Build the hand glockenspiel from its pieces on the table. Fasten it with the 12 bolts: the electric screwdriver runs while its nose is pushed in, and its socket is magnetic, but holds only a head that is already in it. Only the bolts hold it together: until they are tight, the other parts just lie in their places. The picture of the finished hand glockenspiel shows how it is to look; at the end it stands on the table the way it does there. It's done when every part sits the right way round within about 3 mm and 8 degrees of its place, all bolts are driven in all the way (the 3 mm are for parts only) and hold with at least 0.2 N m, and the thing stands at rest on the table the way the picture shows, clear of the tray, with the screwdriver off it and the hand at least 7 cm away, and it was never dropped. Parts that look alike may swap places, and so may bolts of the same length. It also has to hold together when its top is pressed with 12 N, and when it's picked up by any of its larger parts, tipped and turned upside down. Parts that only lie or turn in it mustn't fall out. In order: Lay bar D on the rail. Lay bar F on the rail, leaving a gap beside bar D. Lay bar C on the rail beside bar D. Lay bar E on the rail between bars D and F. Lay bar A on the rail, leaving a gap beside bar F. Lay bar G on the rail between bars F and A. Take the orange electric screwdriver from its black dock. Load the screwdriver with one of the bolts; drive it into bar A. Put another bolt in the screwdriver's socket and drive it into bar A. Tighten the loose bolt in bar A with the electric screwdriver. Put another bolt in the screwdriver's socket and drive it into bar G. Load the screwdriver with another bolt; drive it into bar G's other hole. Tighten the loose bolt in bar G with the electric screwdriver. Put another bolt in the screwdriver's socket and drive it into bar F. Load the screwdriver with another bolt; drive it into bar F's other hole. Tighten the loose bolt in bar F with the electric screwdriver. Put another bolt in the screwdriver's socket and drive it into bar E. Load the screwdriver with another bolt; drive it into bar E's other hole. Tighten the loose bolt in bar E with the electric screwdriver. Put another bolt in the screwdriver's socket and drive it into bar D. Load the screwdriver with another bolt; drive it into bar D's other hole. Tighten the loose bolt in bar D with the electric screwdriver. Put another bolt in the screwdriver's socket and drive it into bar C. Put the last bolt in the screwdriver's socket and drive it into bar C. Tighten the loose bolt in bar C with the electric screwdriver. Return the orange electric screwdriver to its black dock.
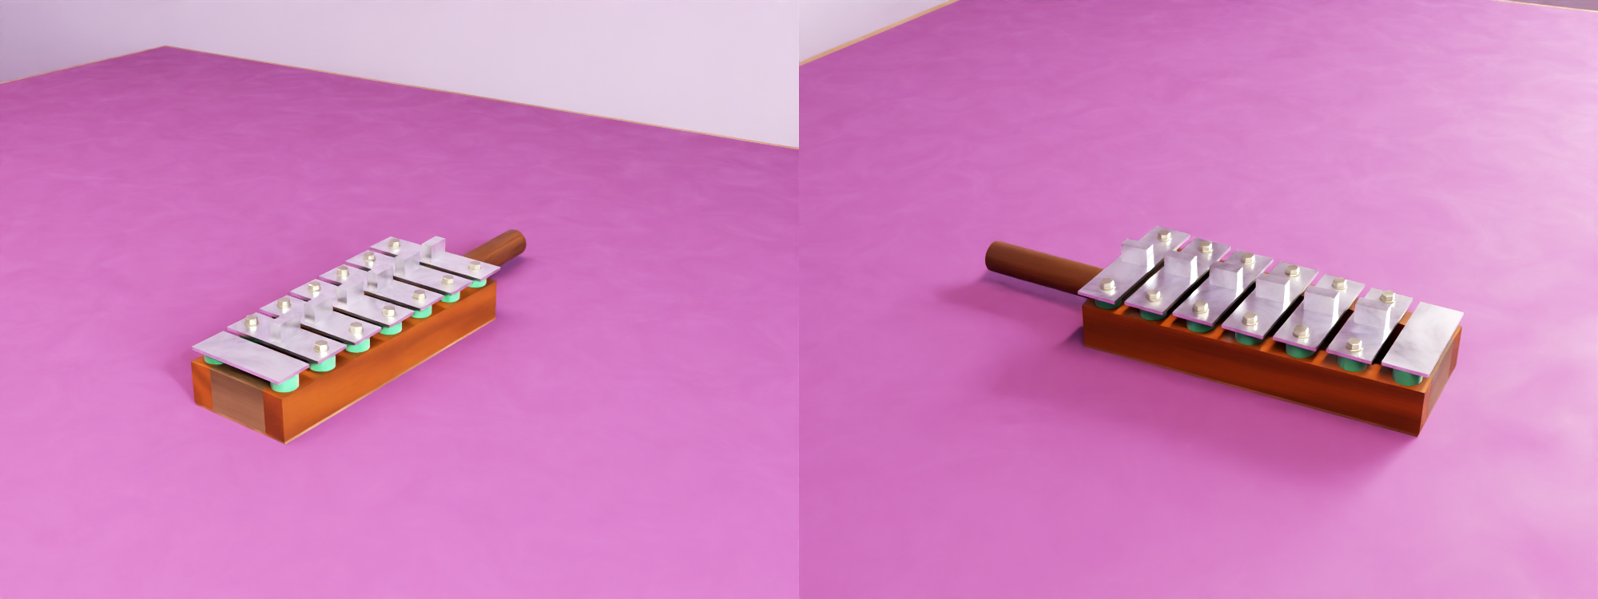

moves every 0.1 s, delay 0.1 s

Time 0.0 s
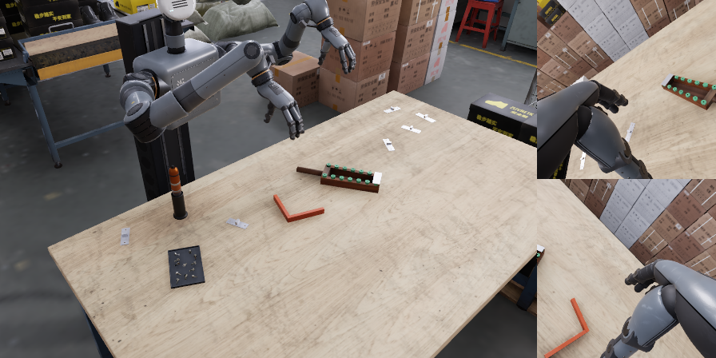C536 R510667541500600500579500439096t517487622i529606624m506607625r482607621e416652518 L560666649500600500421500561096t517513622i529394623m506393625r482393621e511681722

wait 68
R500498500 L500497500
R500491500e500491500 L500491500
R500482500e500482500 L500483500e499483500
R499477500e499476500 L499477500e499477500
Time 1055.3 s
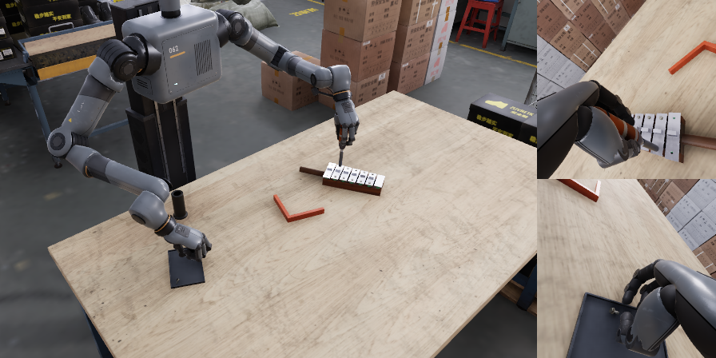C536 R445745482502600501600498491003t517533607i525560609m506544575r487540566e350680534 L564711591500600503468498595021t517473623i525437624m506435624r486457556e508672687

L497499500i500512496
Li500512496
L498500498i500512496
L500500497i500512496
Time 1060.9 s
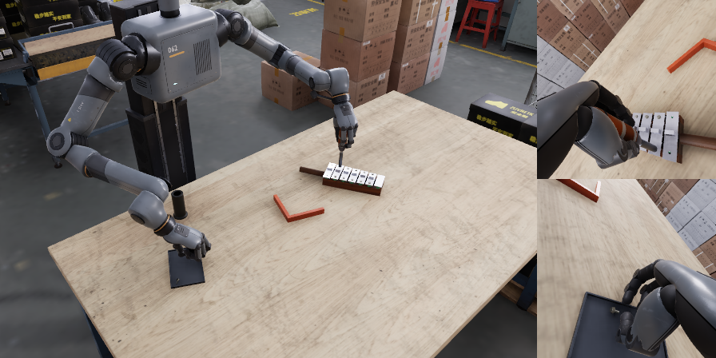C536 R444745482503600501600498491003t517533607i525560609m506544575r487540566e350680534 L563713591501600503468498595021t516474623i525438624m506435624r486457556e509671688

Li500510497
Li500510497
Li500510497
Li500510497
Li500510497
Li500510497
Li500510497
Li500510497
Li500510497
L500506501i500510497m499517494
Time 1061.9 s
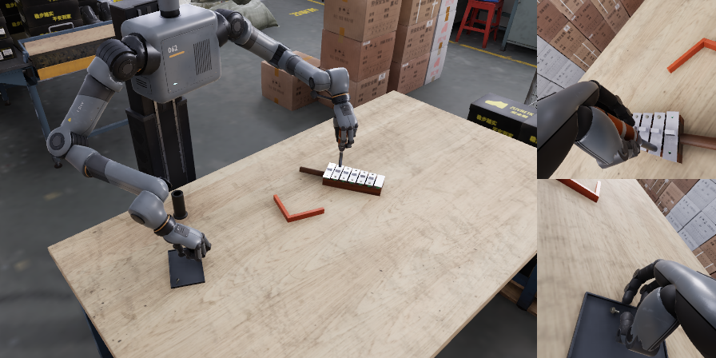C536 R444745482503600501600498491003t517533607i525560609m506544575r487540566e350680534 L563713591501600503468498595021t516474623i525438624m506435624r486457556e509671688

L500503502i500510497
L501500501i500511497
L500499501t503475492i500508497m500513495
L500500501t501491498i500503499m500505498
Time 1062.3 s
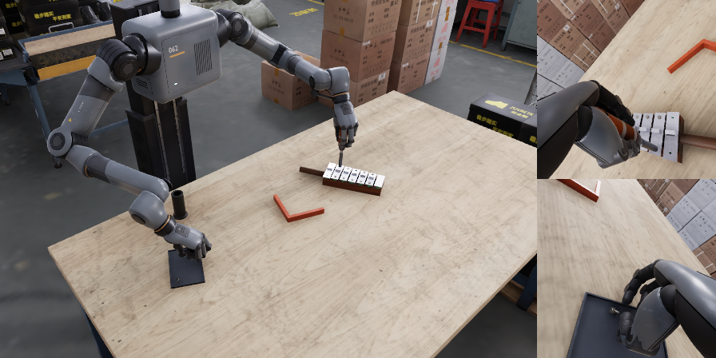C536 R445745482502600501600498491003t517533607i525560609m506544575r487540566e350680534 L563712591501600503468498595021t516473623i525437624m506434624r486457556e509670688

L500501501t500501500i500499500m500500499
Lt500501500i500499500m500499500
Lt500501500i500498500m500498500
Lt500502500i500498500m500498500
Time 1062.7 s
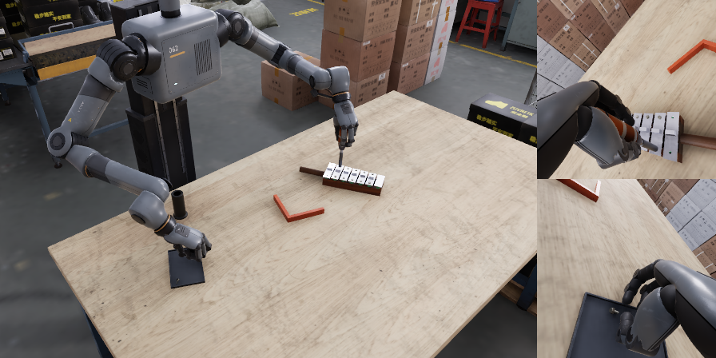C536 R445745482502600501600498491003t517533607i525560609m506544575r487540566e350680534 L563712591500600503468497595025t516476624i525435624m506432624r486457556e509670688

Lt500503499i500496500m500497500
Lt500503499m500497500
Lt500502500m500499500r500501503
L500498500t500500501i500498500r500501505
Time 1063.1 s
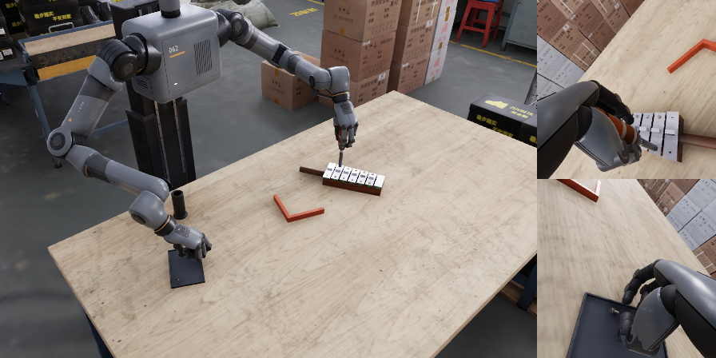C536 R445745482502600501600498491003t517533607i525560609m506544575r487540566e350680534 L563712591500600503468497595032t516479623i525432624m506429624r486457557e509670688

L501497500r500501505
L502498501498500500500t500498500r500501505
L504499501497500500500i500499501r500501505
L503501501m500500501r500501505
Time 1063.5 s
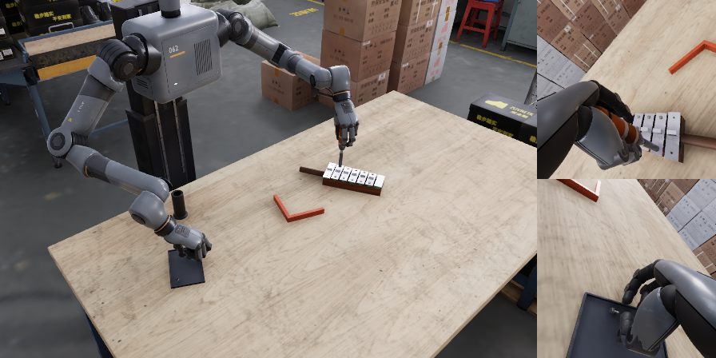C536 R445745482502600501600498491003t517533607i525560609m506544575r487540566e350680534 L564711591500600501468499595031t516477624i526430624m506430624r487459563e509670688

L501502500
L500503499
L500503500
L500504500
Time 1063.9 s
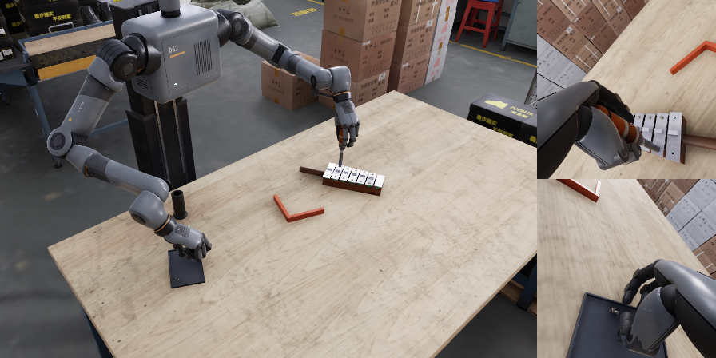C536 R445745482502600501600498491003t517533607i525560609m506544575r487540566e350680534 L565712591501600500468500595031t516477623i526430625m506429625r487460567e509670688

L500504501500500501500t501500500
hold
hold
L500503500500500500500t500497500i500504500m500504500
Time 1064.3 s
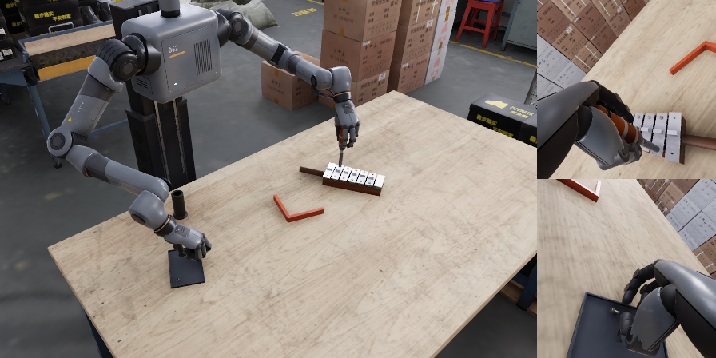C536 R445745482502600501600498491003t517533607i525560609m506544575r487540566e350680534 L565712591500600500468500595031t517477624i526430625m506430625r487460567e509671688

Lt500495500i499507500m500506500
Lt499500500m500506500
Lt500501500i499507500m500506500
Lt501493499i500504499m500503499
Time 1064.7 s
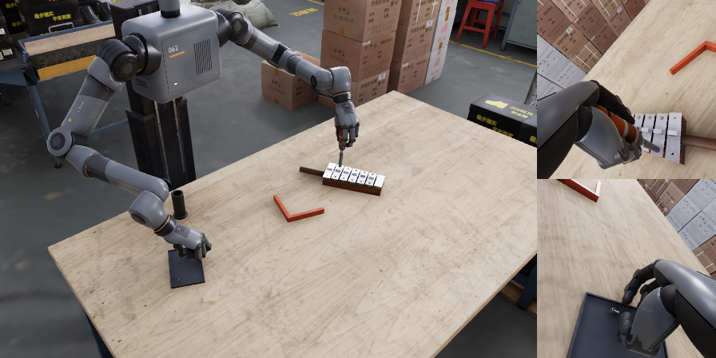C536 R445745482502600501600498491003t517533607i525560609m506544575r487540566e350680534 L565712591500600500468500595026t517478624i525436625m506435625r487460567e509671688

Lt502478495i499509497m500508496r500500498
Lt503466489i499513495m500512494r500500497
Lt504464486i499515494m500514493
Lt504464486i499517494m500515493r500500497
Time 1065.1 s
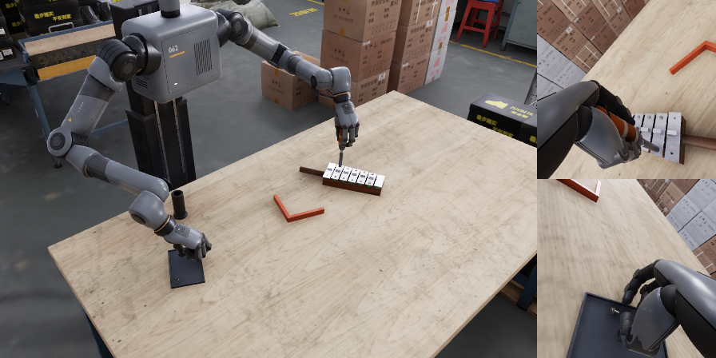C536 R445745482502600501600498491003t517533607i525560609m506544575r487540566e350680534 L564712591500600500468500595022t516475624i525437625m506436624r487460564e509671688

Lr500500497
hold
Lr500500497
hold
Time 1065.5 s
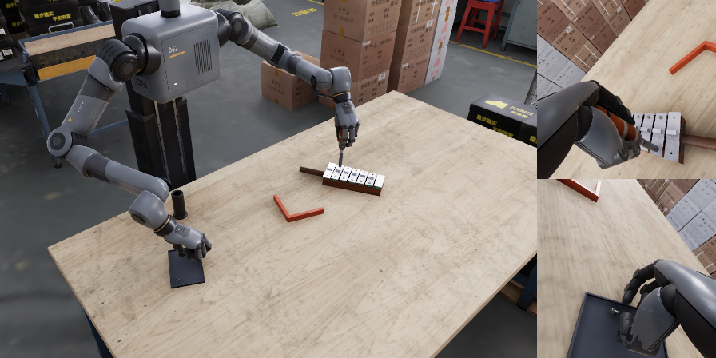C536 R445745482502600501600498491003t517533607i525560609m506544575r487540566e350680534 L564712591500600500468499595021t516475624i525437625m506436624r487459561e509671688

Lr500499497
hold
Lr500499498
Lr500499498
hold
Lt505465487r500499499
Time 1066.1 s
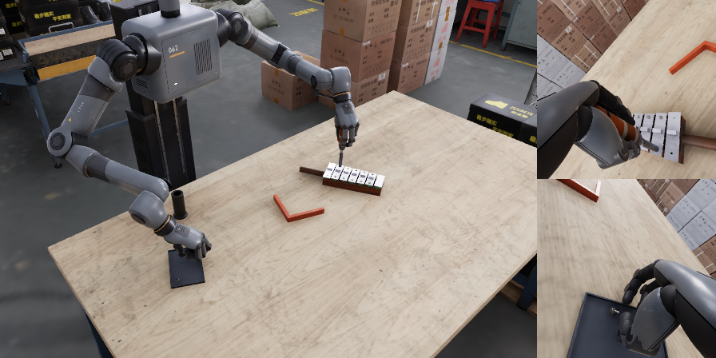C536 R445745482502600501600498491003t517533607i525560609m506544575r487540566e350680534 L564712591500600501468499595022t516475624i525437625m506436624r486457556e509671688

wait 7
Lm500515494
hold
hold
Lt506465487
Lt506465486
hold
hold
hold
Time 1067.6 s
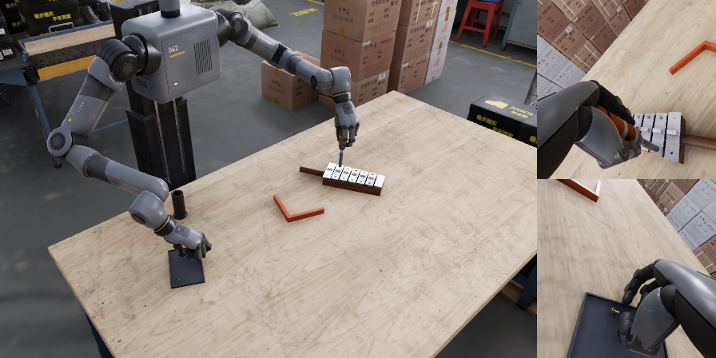C536 R445745482502600501600498491003t517533607i525560609m506544575r487540566e350680534 L564712591500600501468499595021t517475624i525437625m506436624r486457556e509671688

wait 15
L500501500
L500500500
hold
L501500500
hold
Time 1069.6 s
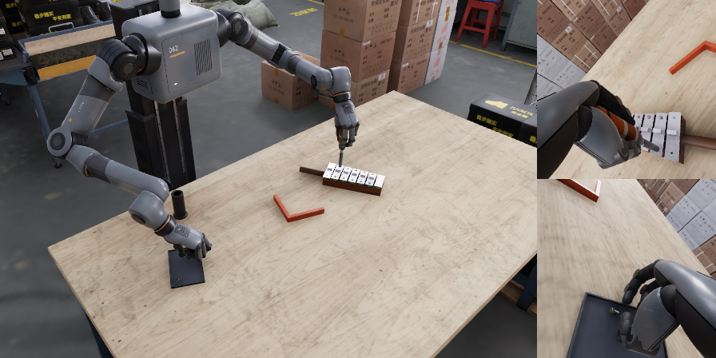C536 R445745482502600501600498491003t517533607i525560609m506544575r487540566e350680534 L565712591500600501468499595022t517475624i525437625m506436625r486457556e509670688

hold
hold
L500500500
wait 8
Lt504465486
hold
hold
hold
